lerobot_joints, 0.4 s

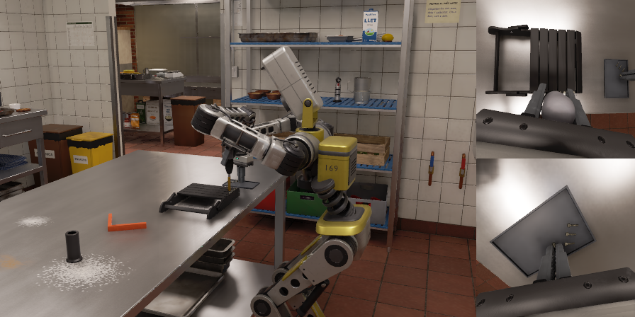R joints 92 56 -99 107 -92 84 -20, 428 -253 18, -1 -2 -100, 95 -32 0, 4. L joints 118 23 -94 123 -89 82 -89, 370 19 175, 42 -7 -91, -16 -99 0, 34. Torso joints 268. Base. Camera -442 1716 653, 40 -89 -24, -91 -41 -1
{"right_j1.pos": 91.6, "right_j2.pos": 55.8, "right_j3.pos": -98.7, "right_j4.pos": 106.7, "right_j5.pos": -91.6, "right_j6.pos": 83.8, "right_j7.pos": -20.4, "right_grip.pos": 3, "left_j1.pos": 118.5, "left_j2.pos": 23.0, "left_j3.pos": -94.4, "left_j4.pos": 122.5, "left_j5.pos": -89.4, "left_j6.pos": 81.7, "left_j7.pos": -89.3, "left_grip.pos": 31, "t1.pos": 267.7, "forward.pos": 0.0, "left.pos": 0.0, "turn_left.pos": 0.0}

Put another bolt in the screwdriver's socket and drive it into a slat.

{"right_j1.pos": 91.3, "right_j2.pos": 55.9, "right_j3.pos": -98.9, "right_j4.pos": 106.9, "right_j5.pos": -92.0, "right_j6.pos": 83.4, "right_j7.pos": -20.2, "right_grip.pos": 6, "left_j1.pos": 118.5, "left_j2.pos": 23.0, "left_j3.pos": -94.3, "left_j4.pos": 122.5, "left_j5.pos": -89.3, "left_j6.pos": 81.8, "left_j7.pos": -89.3, "left_grip.pos": 22, "t1.pos": 267.8, "forward.pos": 0.0, "left.pos": 0.0, "turn_left.pos": 0.0}
